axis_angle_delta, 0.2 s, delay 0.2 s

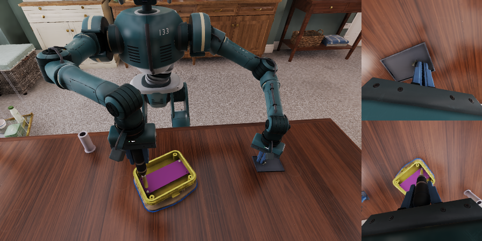R 560 -29 1004, -1 0 -100, 0 -100 0, 30. L 438 442 775, -1 1 -100, -61 -79 0, 3. Base. Camera 897 65 1462, -73 6 -68, 8 100 0

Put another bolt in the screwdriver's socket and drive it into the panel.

right position: -0.4 0.2 0.5; gripper: 0.0
left position: 0.0 0.0 0.6; gripper: 0.0
